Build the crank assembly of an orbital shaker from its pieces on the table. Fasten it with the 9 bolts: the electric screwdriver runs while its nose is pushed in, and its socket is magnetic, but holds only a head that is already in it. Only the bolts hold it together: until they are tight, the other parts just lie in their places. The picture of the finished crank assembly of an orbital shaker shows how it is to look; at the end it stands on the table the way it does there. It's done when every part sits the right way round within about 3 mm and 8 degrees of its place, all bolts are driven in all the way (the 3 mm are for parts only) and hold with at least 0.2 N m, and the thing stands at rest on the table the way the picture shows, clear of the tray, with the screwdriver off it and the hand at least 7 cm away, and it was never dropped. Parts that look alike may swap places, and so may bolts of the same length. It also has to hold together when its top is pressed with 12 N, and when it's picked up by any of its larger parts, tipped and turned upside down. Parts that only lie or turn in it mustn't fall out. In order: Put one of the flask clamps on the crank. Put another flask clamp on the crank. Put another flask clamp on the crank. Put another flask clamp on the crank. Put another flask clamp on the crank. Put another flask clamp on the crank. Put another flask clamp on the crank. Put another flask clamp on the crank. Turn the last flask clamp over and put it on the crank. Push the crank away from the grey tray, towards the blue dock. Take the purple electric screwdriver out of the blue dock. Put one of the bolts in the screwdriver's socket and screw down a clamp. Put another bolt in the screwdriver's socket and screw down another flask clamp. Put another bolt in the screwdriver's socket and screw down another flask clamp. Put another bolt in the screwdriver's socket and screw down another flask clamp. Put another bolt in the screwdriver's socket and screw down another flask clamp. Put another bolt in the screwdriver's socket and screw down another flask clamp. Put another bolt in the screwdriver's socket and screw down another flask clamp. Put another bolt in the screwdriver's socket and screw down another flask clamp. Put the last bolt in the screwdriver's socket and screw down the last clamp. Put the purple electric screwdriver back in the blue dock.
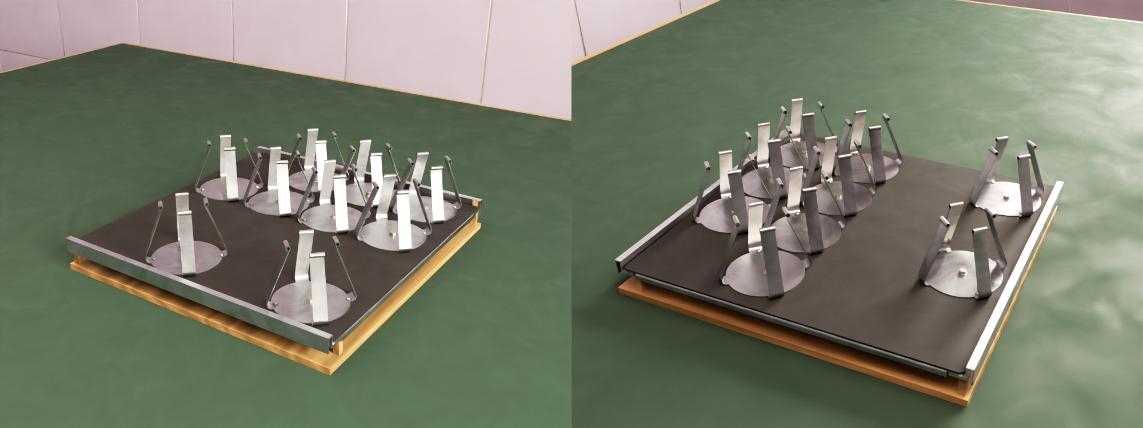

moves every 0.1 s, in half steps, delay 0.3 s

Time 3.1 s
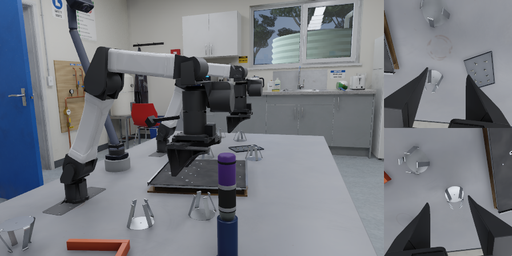C510 R492562428501600501536499593075 L543562567500600499534501594075

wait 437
R504504499500494500485 L505504496496506500485
R513510499501482497500 L513512490488518498500
R523518497501464493500 L527520481476542494500
R536528494502444488500 L543528468463568489500
R545534493503430486500 L560534456451592481500
R548536491502424484500 L575536446443606471500
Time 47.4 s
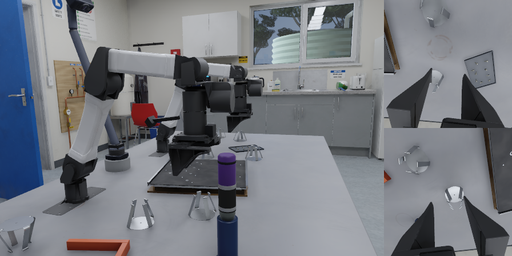C510 R492562428501600501533499594060 L544562566500600498536502593060

R548534491502426484500 L582534441442610463500
R546528492500430485500 L582528441445604460500
R545524495500436485500 L576520443451592457500
R542522498499442486500 L570516448456580460500
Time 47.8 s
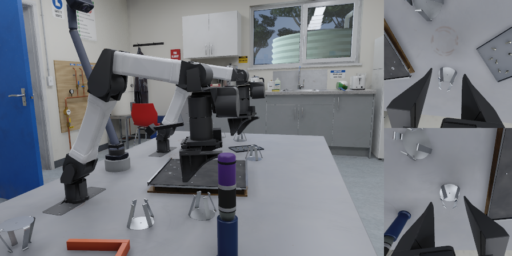C510 R496566427505600503505497600060 L550567562501598478567515573060

R536520498499452487500 L561512454463568461500
R530516499501462491500 L555508459466558464500
R523514497501474493500 L544504465472548468500
L536500471479536474500
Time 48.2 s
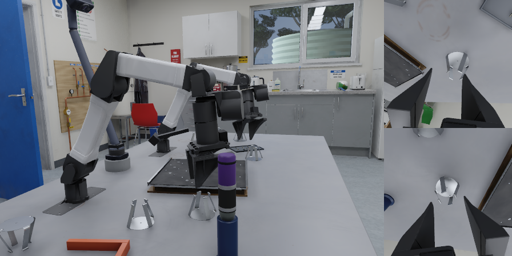C510 R502569427509599504477498597060 L560570556504590456592514536060

R511504500500490496500 L525498477484526483500
hold
hold
R505502502 L506498493496506495500
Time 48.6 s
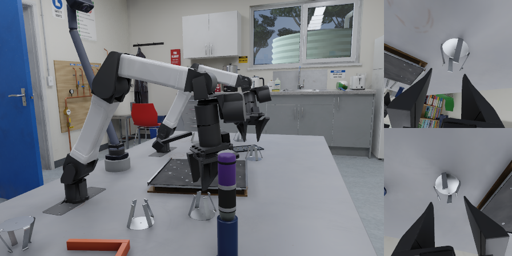C510 R504571426511599505465499594060 L565571552505584445599504515060

hold
hold
hold
hold
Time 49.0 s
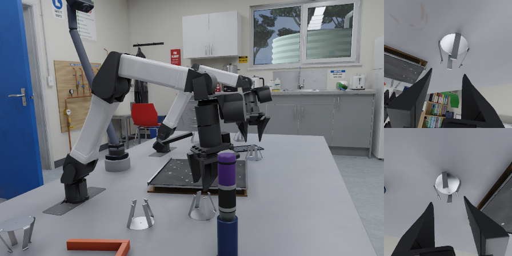C510 R505571426512599505464500593060 L566570551504582443599502510060

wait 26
L505502496497502497500
L507506495498502494500
L507516495
L507522497499504492500
L510526498498504490500
L512526497
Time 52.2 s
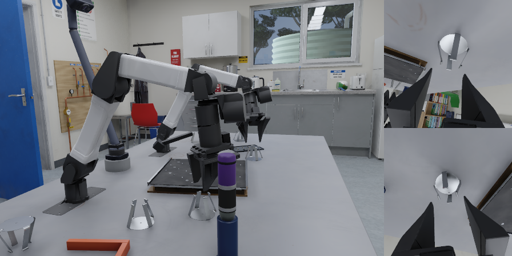C510 R505571426512599505464500593060 L566571551505582443599501510060

L516520496
L517510495498502490500
L516504496
hold
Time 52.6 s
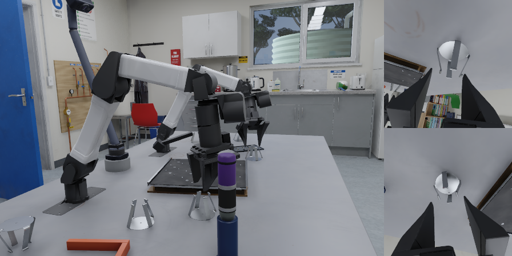C510 R505571426512599505464500593060 L566576551505582443600501509060

hold
L506500500500502496477
hold
hold
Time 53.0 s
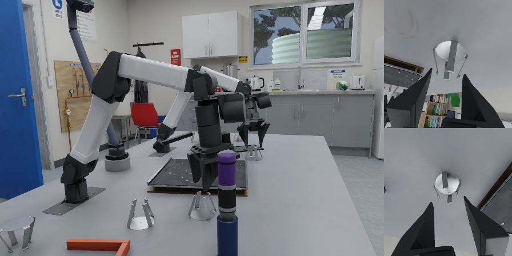C510 R505571426512599505464500593060 L567577550507581442600498509060

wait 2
L504500500501500497492
L503498501
L501490502
L501480502
L501468502
L499456503
L497456503
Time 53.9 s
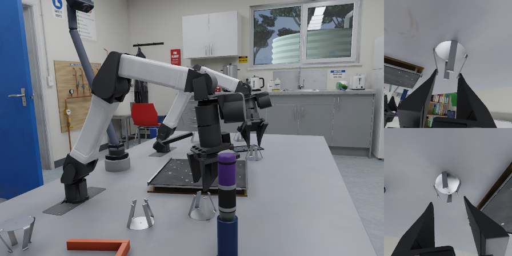C510 R505571426512599505464500593060 L567577550507581442600498509042

L493464505
L491476506
hold
hold
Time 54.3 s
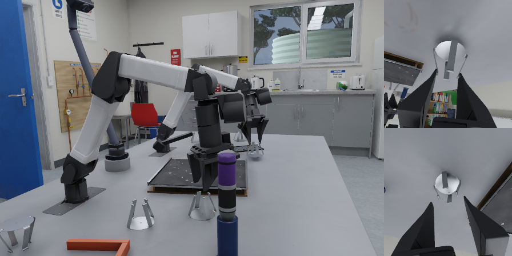C510 R505571426512599505464500593060 L568572550508581442600496509042

hold
hold
hold
hold
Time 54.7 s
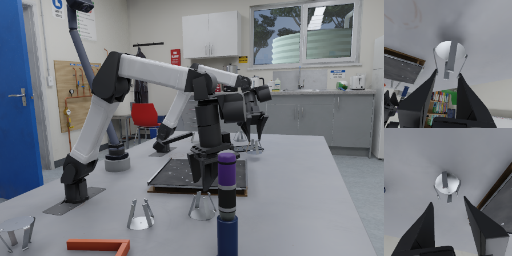C510 R505571426512599505464500593060 L567570550507581442600497509042

hold
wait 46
L499492498503500501500
L497490493503496503500
L494482474507494506500
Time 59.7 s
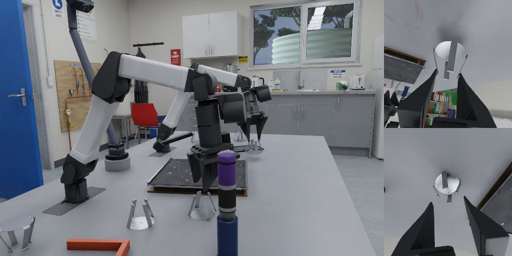C510 R505571426512599505464499593060 L567569550507581442600498509042

L485482452510488509500
L479482420512482508500
L472486397514476507500
L466488382514470507500
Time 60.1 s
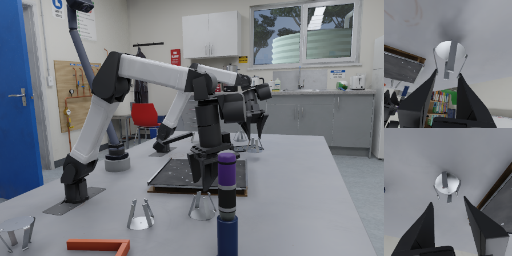C510 R505571426512599505464499593060 L567568549508581442600497509042

L465488376513466506500
L463488375510462504500
L460488378507460501500
L453490383505460502500
